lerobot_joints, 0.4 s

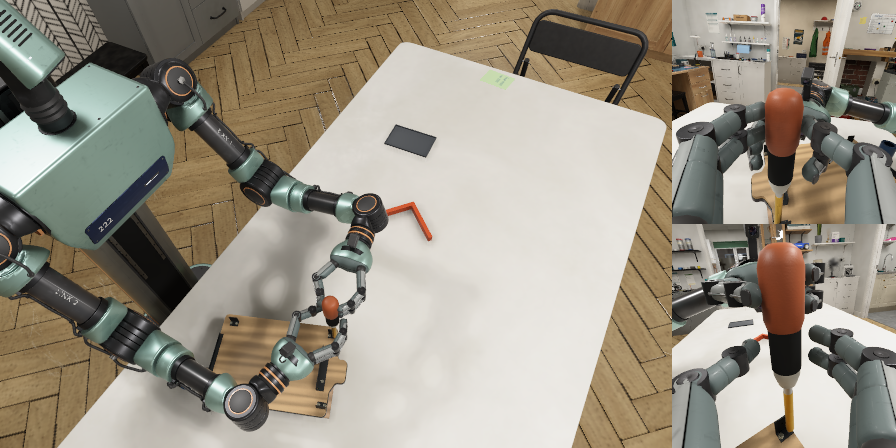R joints 27 -4 73 84 -78 11, 605 23 212, 19 98 -1, 98 -19 -1, 44, tips 0 -31 146, 12 30 147, -12 31 147. L joints 30 4 77 91 -83 18, 606 34 261, 15 -99 -1, -99 -15 1, 27, tips 0 22 144, 12 -22 146, -12 -22 146. Torso joints 671. Base. Camera 833 -250 1088, -32 46 -83, 86 51 -5
{"right_j1.pos": 27.0, "right_j2.pos": -3.9, "right_j3.pos": 73.3, "right_j4.pos": 83.9, "right_j5.pos": -78.0, "right_j6.pos": 10.9, "right_grip.pos": 35, "right_thumb_x.pos": 0.0, "right_thumb_y.pos": -31.0, "right_thumb_z.pos": 145.7, "right_index_x.pos": 11.5, "right_index_y.pos": 30.4, "right_index_z.pos": 146.8, "right_middle_x.pos": -11.5, "right_middle_y.pos": 30.6, "right_middle_z.pos": 146.6, "left_j1.pos": 30.4, "left_j2.pos": 3.8, "left_j3.pos": 77.0, "left_j4.pos": 90.7, "left_j5.pos": -82.7, "left_j6.pos": 17.7, "left_grip.pos": 22, "left_thumb_x.pos": 0.0, "left_thumb_y.pos": 22.1, "left_thumb_z.pos": 144.4, "left_index_x.pos": 11.5, "left_index_y.pos": -22.4, "left_index_z.pos": 146.0, "left_middle_x.pos": -11.5, "left_middle_y.pos": -22.4, "left_middle_z.pos": 145.9, "t1.pos": 671.2, "forward.pos": 0.0, "left.pos": 0.0, "turn_left.pos": 0.0}

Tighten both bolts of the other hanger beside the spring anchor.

{"right_j1.pos": 27.0, "right_j2.pos": -3.8, "right_j3.pos": 72.6, "right_j4.pos": 84.1, "right_j5.pos": -78.0, "right_j6.pos": 10.2, "right_grip.pos": 27, "right_thumb_x.pos": 0.0, "right_thumb_y.pos": -26.0, "right_thumb_z.pos": 145.7, "right_index_x.pos": 11.5, "right_index_y.pos": 25.4, "right_index_z.pos": 146.8, "right_middle_x.pos": -11.5, "right_middle_y.pos": 25.6, "right_middle_z.pos": 146.6, "left_j1.pos": 30.1, "left_j2.pos": 3.9, "left_j3.pos": 76.6, "left_j4.pos": 90.8, "left_j5.pos": -82.8, "left_j6.pos": 17.1, "left_grip.pos": 10, "left_thumb_x.pos": 0.0, "left_thumb_y.pos": -7.4, "left_thumb_z.pos": 131.0, "left_index_x.pos": 11.5, "left_index_y.pos": 4.5, "left_index_z.pos": 134.2, "left_middle_x.pos": -11.5, "left_middle_y.pos": 4.2, "left_middle_z.pos": 134.2, "t1.pos": 671.3, "forward.pos": 0.0, "left.pos": 0.0, "turn_left.pos": 0.0}
